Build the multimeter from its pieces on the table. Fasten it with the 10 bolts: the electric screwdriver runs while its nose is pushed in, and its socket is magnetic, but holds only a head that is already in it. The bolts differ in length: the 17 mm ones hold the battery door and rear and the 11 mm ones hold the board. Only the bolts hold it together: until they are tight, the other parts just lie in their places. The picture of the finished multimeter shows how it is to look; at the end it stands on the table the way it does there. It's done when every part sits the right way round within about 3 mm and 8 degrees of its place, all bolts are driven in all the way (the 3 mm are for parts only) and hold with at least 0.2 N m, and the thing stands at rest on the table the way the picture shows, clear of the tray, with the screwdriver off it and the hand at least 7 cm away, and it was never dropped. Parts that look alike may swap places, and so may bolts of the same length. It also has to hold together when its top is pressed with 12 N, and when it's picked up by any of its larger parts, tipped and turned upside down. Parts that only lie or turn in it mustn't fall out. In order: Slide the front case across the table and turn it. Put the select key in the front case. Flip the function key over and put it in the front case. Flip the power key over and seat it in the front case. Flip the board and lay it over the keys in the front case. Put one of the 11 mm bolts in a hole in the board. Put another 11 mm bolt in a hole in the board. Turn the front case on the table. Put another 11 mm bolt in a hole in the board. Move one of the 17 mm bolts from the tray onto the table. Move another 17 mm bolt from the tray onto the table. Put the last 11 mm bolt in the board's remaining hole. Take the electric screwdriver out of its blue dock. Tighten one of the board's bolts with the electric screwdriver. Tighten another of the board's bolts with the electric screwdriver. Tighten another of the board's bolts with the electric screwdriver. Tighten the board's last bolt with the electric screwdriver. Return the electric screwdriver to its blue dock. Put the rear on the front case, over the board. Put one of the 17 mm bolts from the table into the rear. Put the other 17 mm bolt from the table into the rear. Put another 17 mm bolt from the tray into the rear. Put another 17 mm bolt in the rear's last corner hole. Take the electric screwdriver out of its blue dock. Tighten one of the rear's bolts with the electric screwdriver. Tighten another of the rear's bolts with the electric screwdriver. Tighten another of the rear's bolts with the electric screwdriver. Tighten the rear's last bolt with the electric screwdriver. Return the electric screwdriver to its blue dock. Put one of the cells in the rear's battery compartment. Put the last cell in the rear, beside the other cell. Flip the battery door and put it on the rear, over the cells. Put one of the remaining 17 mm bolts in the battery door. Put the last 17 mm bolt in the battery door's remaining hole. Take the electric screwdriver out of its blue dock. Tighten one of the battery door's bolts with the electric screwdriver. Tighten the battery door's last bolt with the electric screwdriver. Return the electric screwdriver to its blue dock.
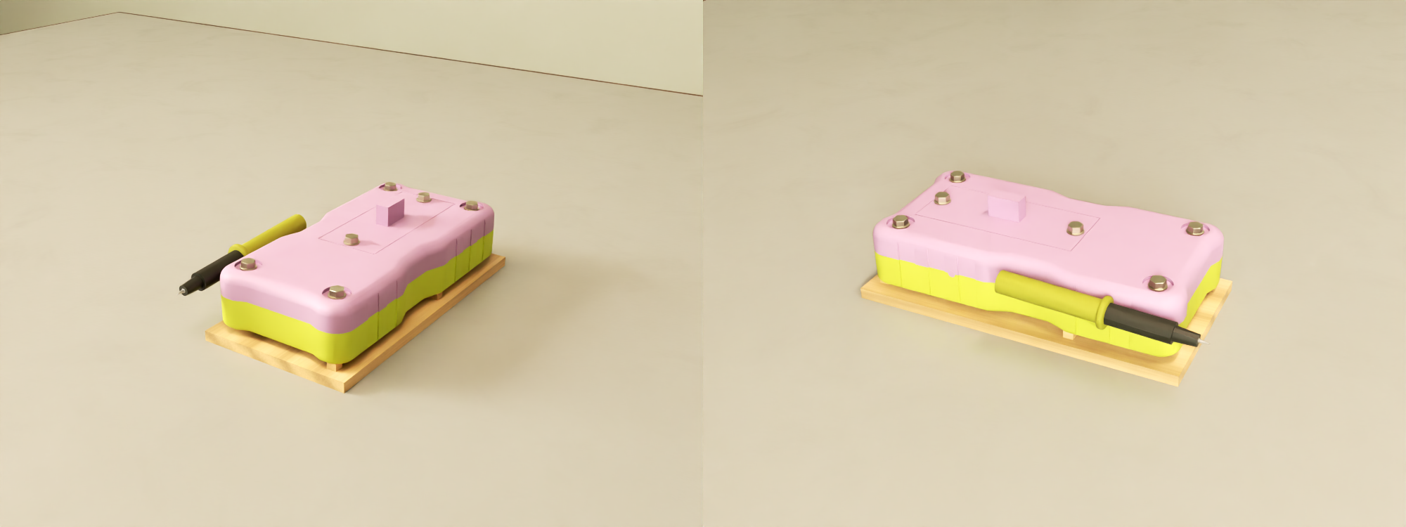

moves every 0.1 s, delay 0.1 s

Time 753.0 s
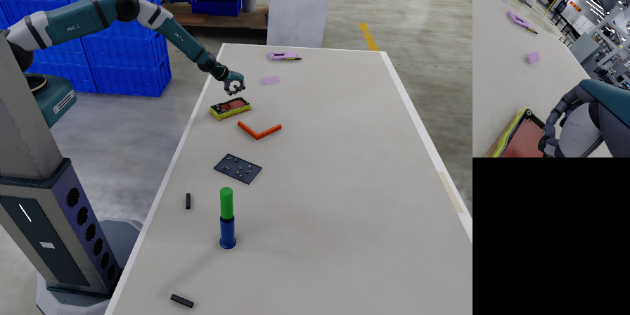C541 R501679561512599508586486550000t518538606i519552608m507543572e416571507

hold
hold
hold
hold
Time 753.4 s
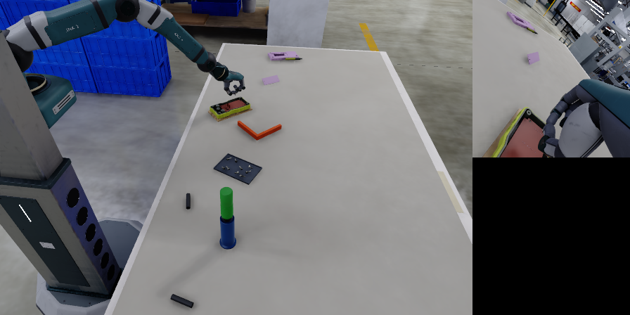C541 R501679562512599508586486550000t518538606i519552608m507543572e416571507

hold
hold
hold
R500504499
R499513497
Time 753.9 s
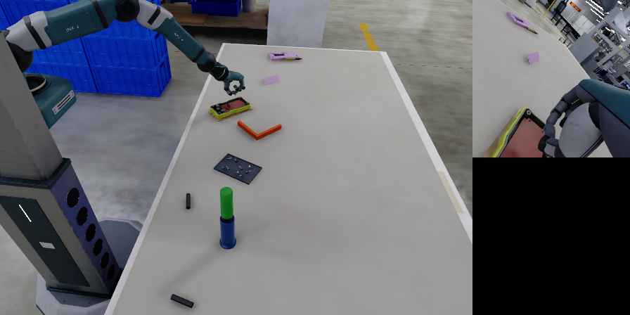C541 R501679561512599508586486550000t518538606i519552608m507543572e416571507

R499517496
R500511497
hold
hold
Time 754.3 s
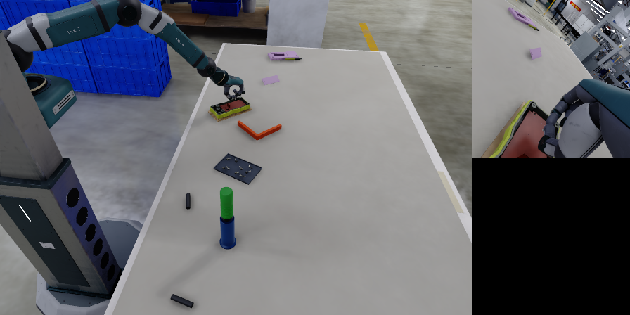C541 R501684560512599507586486549000t518538606i519552608m507543572e417574507

hold
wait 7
R505500501500501500500
R517502501
R526505501500502500500
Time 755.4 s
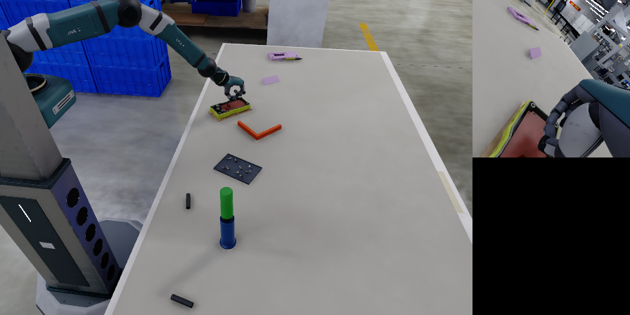C541 R502684560512599508586486549000t518538606i519552608m507543572e417575507

R525509501
R518510502
R509506501
hold
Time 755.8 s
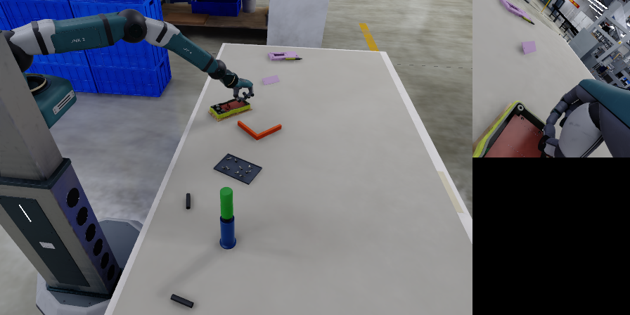C541 R511687561512599507587487547000t518538606i519552608m507543572e419586506

hold
hold
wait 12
R500503500
R500506500
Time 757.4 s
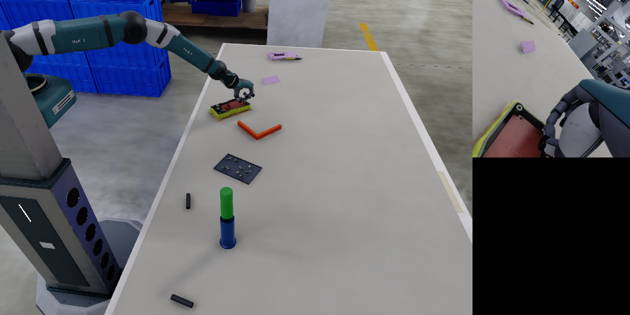C541 R512687561512599507587486547000t518538606i519552608m507543572e419587506

R500506500
hold
R499501500
hold
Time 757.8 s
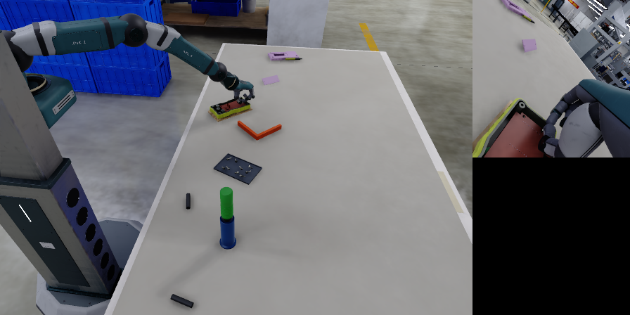C541 R512689561512599507587486547000t518538606i519552608m507543572e419589506

R500500500
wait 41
R500501500
R500503500
R500505500
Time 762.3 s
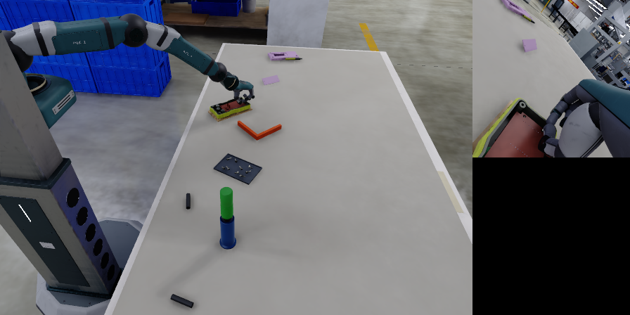C541 R512690561512599507587486547000t518538606i519552608m507543572e419590506

R500504500
hold
hold
hold
hold
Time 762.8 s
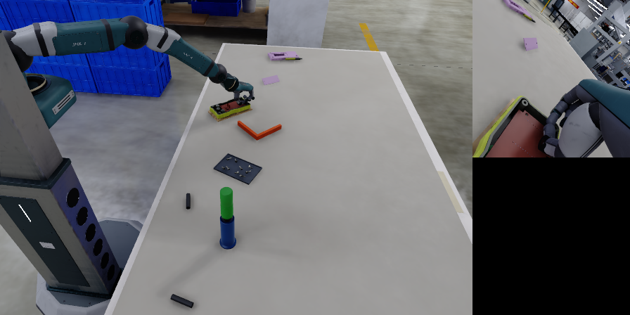C541 R512691561512599507587486547000t518538606i519552608m507543572e419591506

hold
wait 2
R500501500
hold
hold
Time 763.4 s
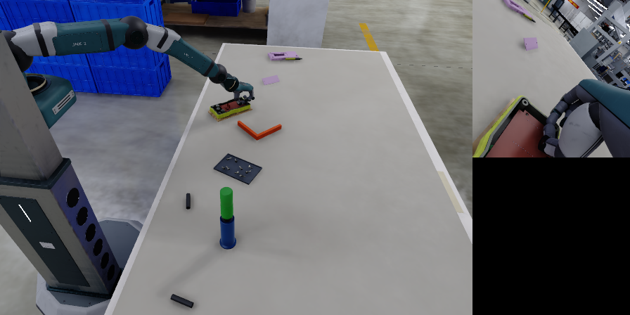C541 R512691561512599507587486547000t518538606i519552608m507543572e419591506

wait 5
Rt500499500i500501500
Rt500498500i500502500
Rt500498500
hold
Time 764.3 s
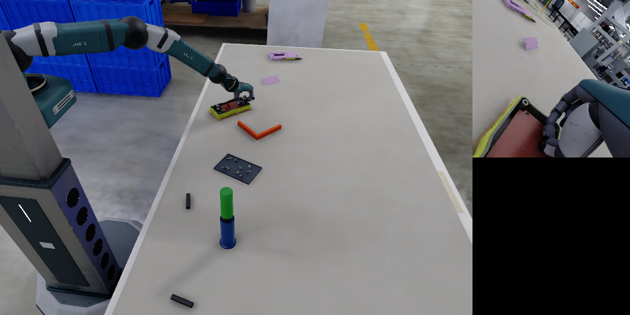C541 R511691561512599507587486547000t518537606i519553608m507543572e419591506

Ri499504500
R500500500t500501500i499505500
Ri499505501
R500500500m500500501
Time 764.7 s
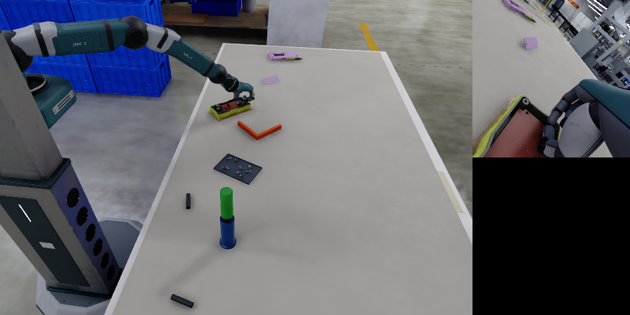C541 R511691561512599507587486547000t518536606i519556608m507543572e419591506

R500499500
R500495500500501501500
R500490500t500499500i500502500
R501486500498500504500
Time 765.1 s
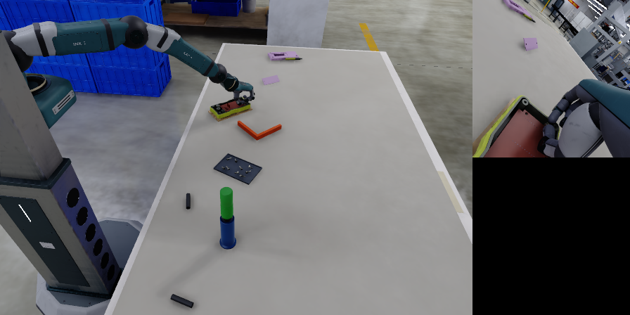C541 R511691561512599507587486547000t518536606i518558608m507543573e419591506

R501484501496500507500t500498500m500500501
R501486501495500508500t500498500
R501488501496500507500
R501492500497500505500
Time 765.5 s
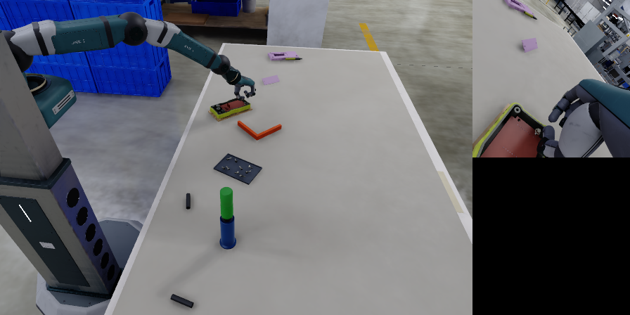C541 R511685561504600503588495547002t518535606i518560608m507543574e419589506

hold
hold
hold
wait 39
R499496500500499499500
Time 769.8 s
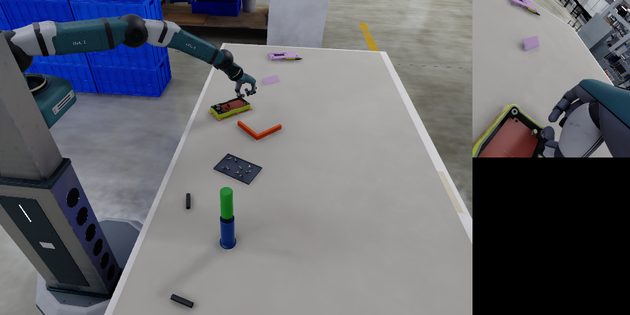C541 R512683561499600500588501547003t518534606i518560608m507543574e419590506

R496487499499497499500
R492483498497494498500t500499500i500501499
R488488497494490496500
R484497496492487495500t500499500i499501500
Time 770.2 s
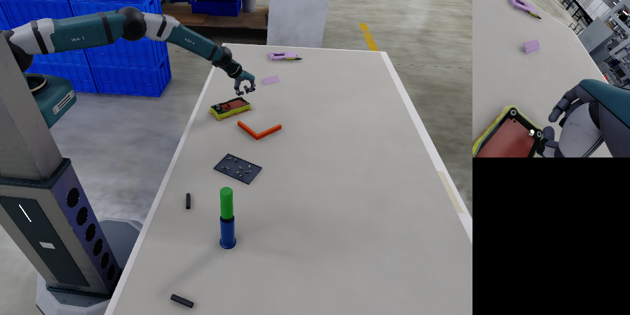C541 R511680561501600499587500550003t518534606i518560608m507543574e419583506

R484500495492487495500t500499500
R487500496494489496500
R493500498496494498500
hold
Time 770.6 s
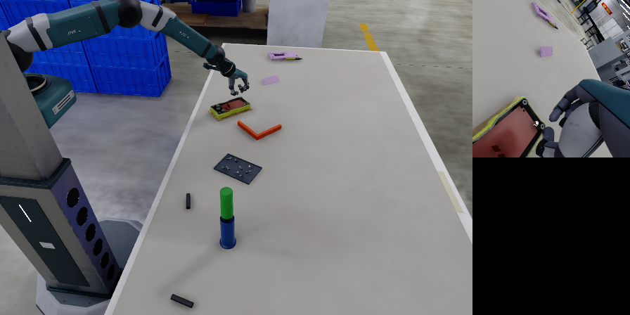C541 R504678558510599489576500565004t518533606i518561608m507543574e417574507

R500500500500500500500
hold
hold
hold
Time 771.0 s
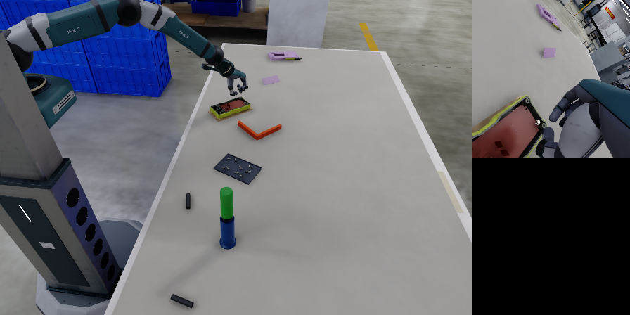C541 R504678558510599488575500567005t518533606i518561608m507543574e417574507

B496500500
B488500500
B477500500
B467500500
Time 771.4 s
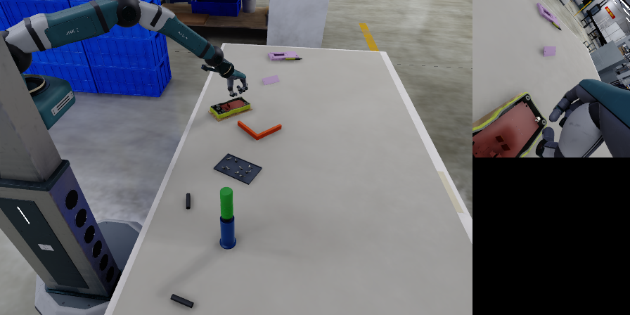C541 R503678555510599488575500567005t518533606i518561608m507543574e417574505

B458500500
B450500499
B443500499
R500499499 B436500499
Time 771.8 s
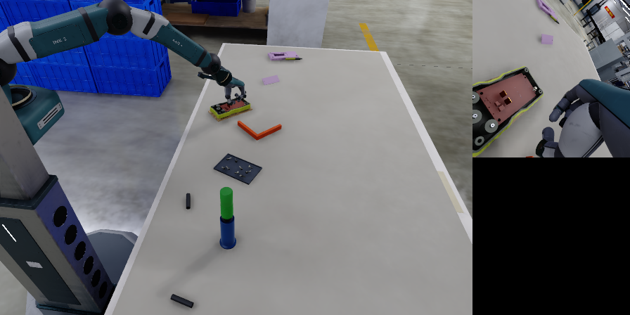C541 R501678540510599488575500567005t518533606i518561608m507543574e414574488

R499499499 B432500500
B429500500
B429500500
B429500499
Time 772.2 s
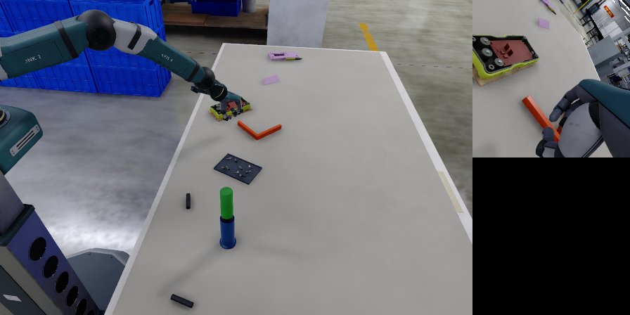C541 R497678509510599488575500566005t518533606i518561608m507543574e410573461

R501500499 B431500499
B435500499
B440500499
B447500500
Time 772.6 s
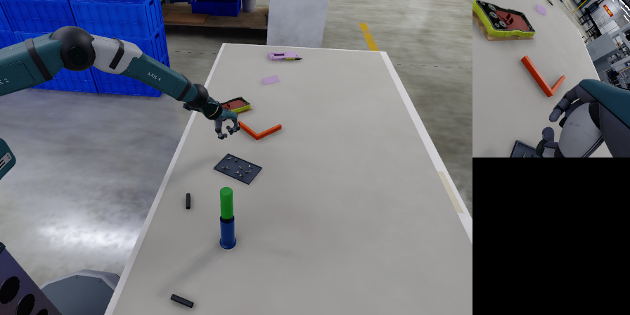C541 R493678480510599488575500566005t518533606i518561608m507543574e406574432

R499500502 B455500500
B464500500
B474500500
B485500500
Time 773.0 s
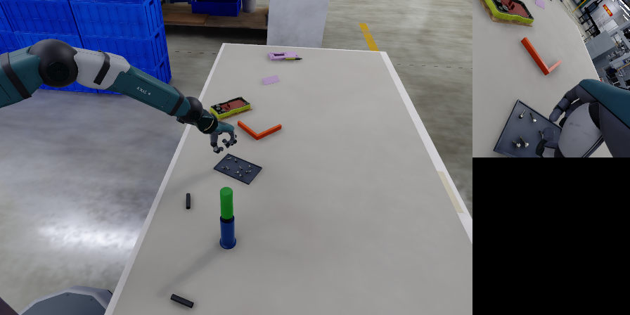C541 R490678464510599488575500566005t518533606i518561608m507543574e403573413

hold
hold
hold
hold
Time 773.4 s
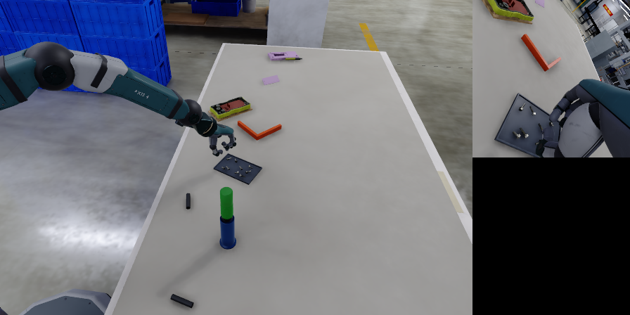C541 R490678461510599488575500566005t518533606i518561608m507543574e403573409

R500500499
hold
hold
hold
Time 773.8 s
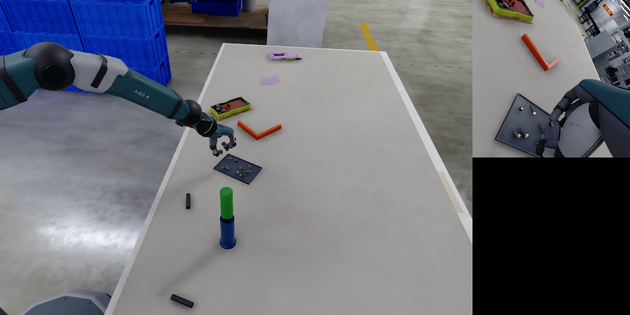C541 R490678461510599488575500566005t518533606i518561608m507543574e403574410

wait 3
R499505500
R499514499
R498520499
R498521499
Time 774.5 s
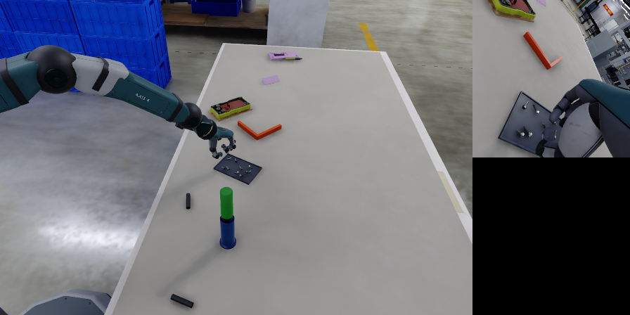C541 R490681461510599488575500566005t518533606i518561608m507543574e403575410

R498515500
R499508500
hold
hold
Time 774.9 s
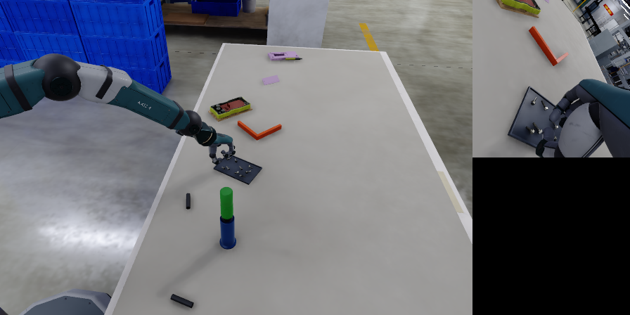C541 R489687460510599488575500566005t518533606i518561608m507543574e404580410

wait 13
R500500500500499500500
R500503500498496498500
R500506501495492497500i500501500
R499509502493489496500
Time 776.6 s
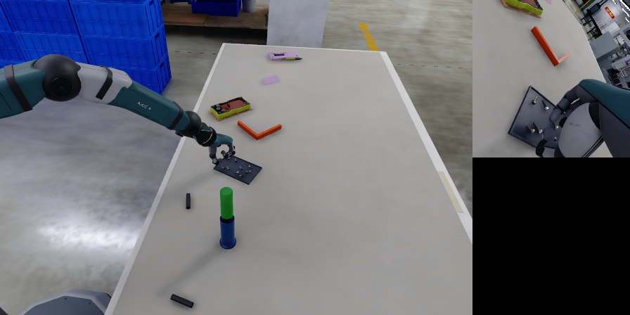C541 R489688460512598487572500569005t518533606i518561608m507543574e404580410

R499510502492487495500
R499510502491486494500
R499511502492487495500
R499513501494490496500
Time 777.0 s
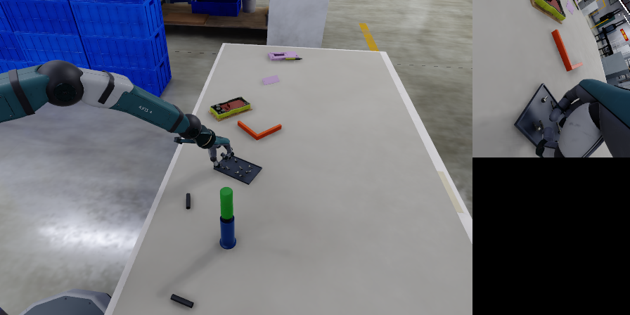C541 R489691461522595478558505581005t518533606i518562608m507543574e403584411

R500514501496494497500
R500510500
hold
R500500500500500500500
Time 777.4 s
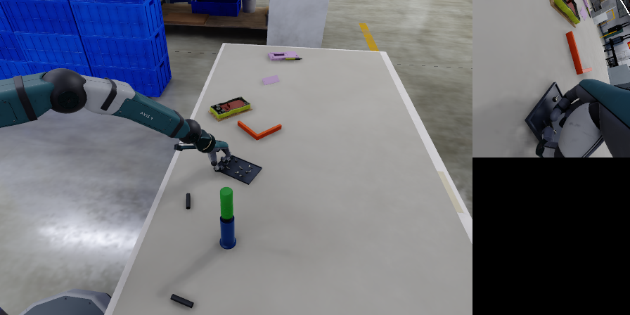C541 R489696461527593476552507585005t518533606i518562608m507543574e403589412

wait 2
R499501500
R499504500
R500505500
hold
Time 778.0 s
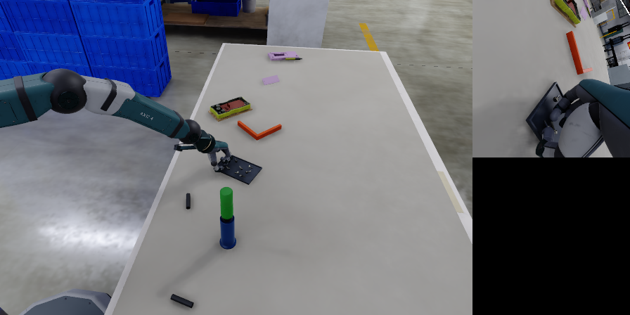C541 R489697461527593476552507585005t518533606i518562608m507543574e403590412

hold
Rt501499501
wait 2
Rt501501501i500498500
Rt500504501i500495500
hold
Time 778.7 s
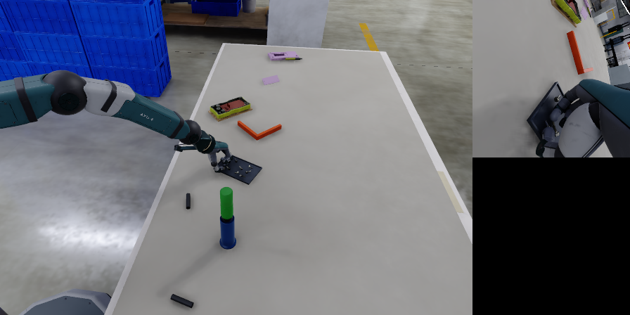C541 R489697461527593476552507585005t517533606i518562608m507543574e403590412

Ri500495500
Rt500502500i500496501
Ri500496501
Rt500498499i500499499
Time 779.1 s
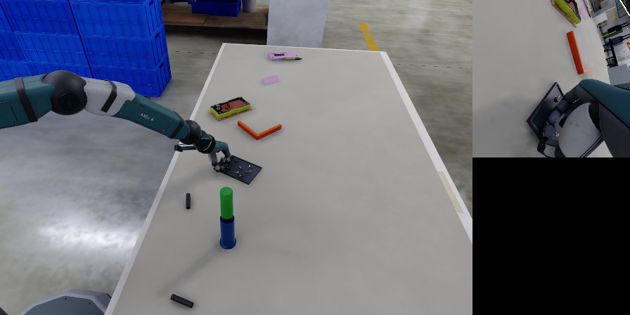C541 R489697461527593476552507585000t517536607i518556608m507543574e403590412

Rt501501498i501498498m500500498
Rt501504497i501496497m500500497
Rm500500497
Rt500505497i500495498m500500497
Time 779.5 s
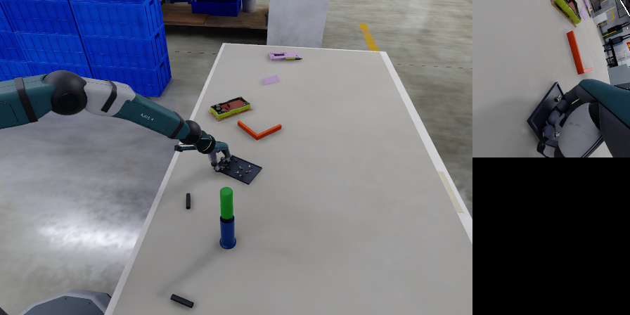C541 R489697461527593476552507585000t518536606i519555607m507544572e403590412

Rm500500497
Rm500500497
Rt501505498i501496499m500500497
Rm500500497
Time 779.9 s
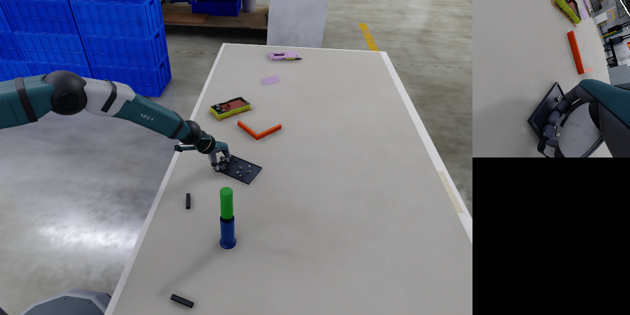C541 R489697461527593476552507585000t518536605i519554607m507544568e403590412

Rm500500497
Rt500506498m500500497
Ri500495498
Rm500501498
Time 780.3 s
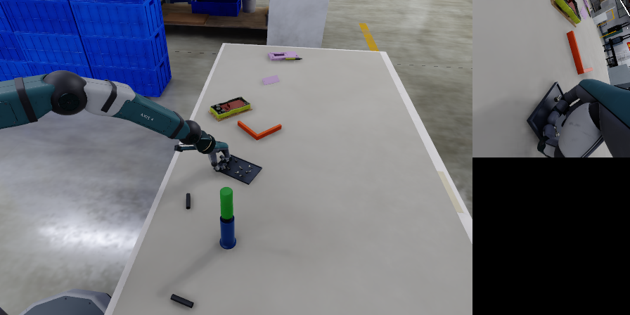C541 R489697461527593476552507585000t518537606i519554607m507544564e403590412

hold
Rt501506497
hold
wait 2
R500498499
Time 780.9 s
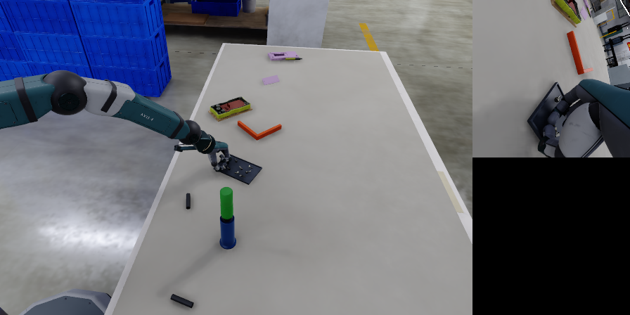C541 R489697461527593476552507585000t517536606i519554607m507545563e403590412

R500494500
R501489500
R500486500
R500488500i501495497
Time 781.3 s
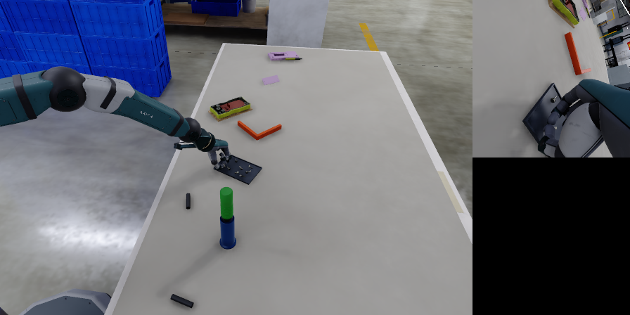C541 R489694461527593476552507585000t517537606i519554608m507545563e403588412

hold
hold
hold
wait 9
R500490500t501504498i501496498
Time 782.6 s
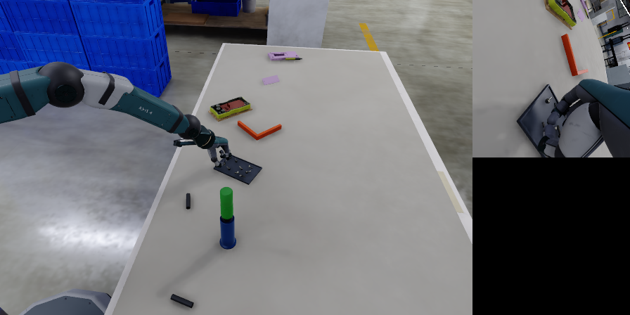C541 R489692461527593476552507585000t517537606i519554608m507545563e403585412

R499475500
R499460500t501503498i501497498
R500452499m500500501
R500449497500502502500t500502499
